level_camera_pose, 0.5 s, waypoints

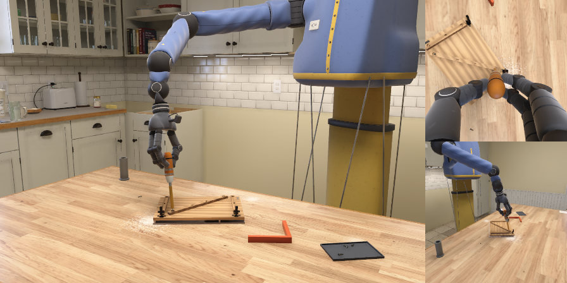R -161 326 1311, 13 95 -28, -63 -14 -76, 17, tips 0 -24 175, 15 19 177, -15 12 176. Base. Camera 523, 0 19 98, 100 0 0
R460581578513595472437486424017t500500500i500500500m500500500 B500500500

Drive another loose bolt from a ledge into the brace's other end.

R461581575510597479437490423003t500519492i500477490m500494497
